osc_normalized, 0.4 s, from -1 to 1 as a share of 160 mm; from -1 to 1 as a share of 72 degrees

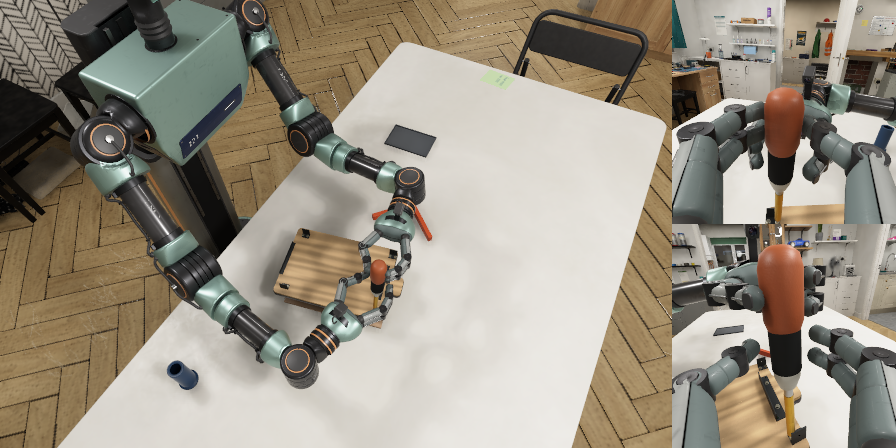R 648 -139 217, 19 98 -2, 98 -19 1, 44, tips 0 -31 146, 12 30 147, -12 30 147. L 649 -128 263, 16 -99 -1, -99 -16 0, 27, tips 0 22 145, 12 -22 146, -12 -23 146. Base. Camera 829 -524 1088, -32 46 -83, 86 51 -5

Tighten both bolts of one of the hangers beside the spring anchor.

[0.027, 0.002, -0.007, -0.010, -0.005, 0.000, 0.29, 0.000, 0.000, 0.000, 0.000, 0.000, 0.000, 0.000, 0.000, 0.000, 0.027, 0.008, -0.003, 0.000, 0.000, 0.000, 0.80, 0.000, 0.000, 0.000, 0.000, 0.000, 0.000, 0.000, 0.000, 0.000, 0.000, 0.000, 0.000]
